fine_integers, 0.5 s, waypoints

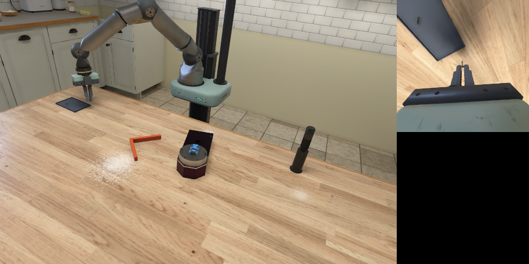R 562 -278 58, 9 15 -98, -89 45 -1, 6. Base. Camera 1330 682 617, -77 -36 -53, -47 88 8
56197,-27770,5826,-15714,25378,1227,603,0,0,0

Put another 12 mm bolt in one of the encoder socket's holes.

52955,-18213,6499,-22744,17958,3815,23,2,4,1
